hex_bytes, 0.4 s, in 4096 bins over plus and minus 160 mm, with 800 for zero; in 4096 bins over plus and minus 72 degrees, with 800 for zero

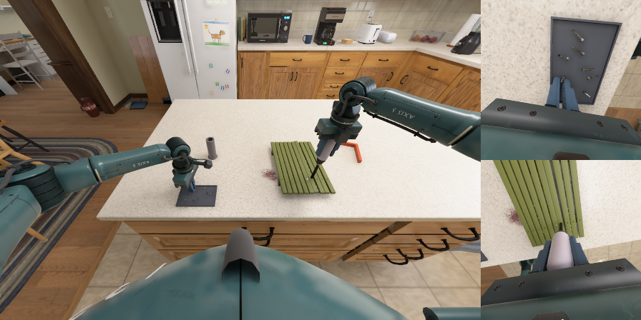R 292 371 411, 0 100 2, 100 0 1, 33. L -195 538 380, 0 100 0, -16 0 -99, 7. Base. Head 0 45. Camera 553, 0 71 71, 100 0 0

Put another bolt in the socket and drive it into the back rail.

7FA800802800800800FF380080A807800800800FFF800800800800800
